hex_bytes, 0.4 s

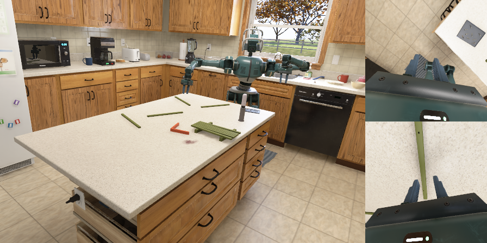R 59 541 2296, -9 99 -8, 80 12 59, 36. L 926 369 2202, -2 99 -17, -99 0 13, 36. Base. Camera 630, 2 34 94, 100 -6 0

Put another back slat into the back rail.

8B977098080580E9F3AD0800800800800800800AD0800800800
